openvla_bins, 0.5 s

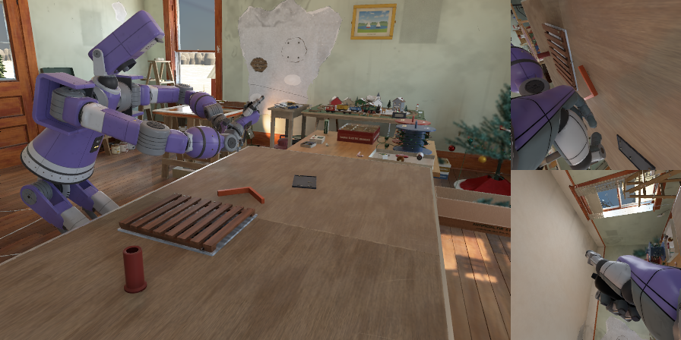R -30 -285 1423, -12 -88 47, 99 -5 15, 0, tips 66 95 79, 21 34 77, 5 29 63, -11 28 60. L -53 -98 1515, 89 46 -1, 31 -58 75, 2, tips 18 -35 107, 18 -60 108, 7 -43 73, -10 -41 65. Base. Camera 1237, 2 -96 -29

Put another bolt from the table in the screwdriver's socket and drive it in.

116 147 67 106 147 130 0 128 128 128 128 128 128 128 128 128 128 128 128 104 110 123 125 121 134 7 128 128 128 128 128 128 128 128 128 128 128 128 128 128 128
